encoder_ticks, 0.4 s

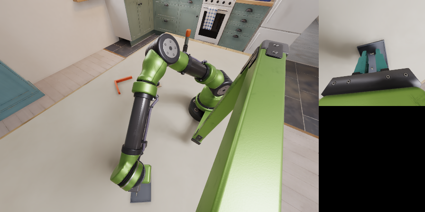R joints -44 54 53 91 -69 72 -31, 98 459 788, 1 -2 -100, -85 -53 0, 23. Camera 21 439 1297, 33 -49 -81, -83 -56 0
1552,2663,2652,3084,1264,2869,1694,23

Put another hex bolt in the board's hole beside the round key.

1437,2650,2592,3009,1188,3036,1418,26
